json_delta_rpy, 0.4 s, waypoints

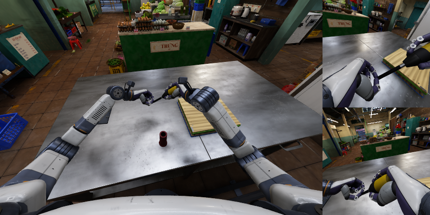R 557 -33 228, 26 69 -67, 96 -23 14, 27, tips 15 24 124, 25 65 125, 6 66 125, -10 43 56, -22 42 51. L 587 49 129, -24 -70 -67, -96 29 5, 0, tips 17 -40 107, 19 -53 108, 6 -44 65, -10 -42 57, -22 -41 52. Base. Head 0 48. Camera 129 0 597, 67 0 -74, 0 -100 0

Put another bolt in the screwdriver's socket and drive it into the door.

{"right": {"position": {"x": -0.7, "y": 2.4, "z": -0.6}, "rotation": {"roll": 0.2, "pitch": 0.0, "yaw": 0.1}, "grip": 0.12, "thumb": {"thumb_x": 3.8, "thumb_y": 29.2, "thumb_z": -10.0}, "index": {"index_x": -2.3, "index_y": -12.5, "index_z": -3.8}, "middle": {"middle_x": -0.6, "middle_y": -12.9, "middle_z": -5.7}, "ring": {"ring_x": -0.1, "ring_y": 0.1, "ring_z": -0.2}, "little": {"little_x": 0.7, "little_y": -0.9, "little_z": 0.8}}, "left": {"position": {"x": -6.3, "y": 0.6, "z": 3.4}, "rotation": {"roll": -0.1, "pitch": -0.2, "yaw": -0.1}, "grip": 0.01, "thumb": {"thumb_x": 1.8, "thumb_y": -3.1, "thumb_z": -2.3}, "index": {"index_x": 0.7, "index_y": 3.8, "index_z": -2.6}, "middle": {"middle_x": 0.0, "middle_y": 0.4, "middle_z": 0.5}, "ring": {"ring_x": -0.5, "ring_y": 0.6, "ring_z": 0.5}, "little": {"little_x": 0.3, "little_y": 0.0, "little_z": 0.0}}, "base": {"forward": 0.0, "left": 0.1, "turn_left": 0.0}}
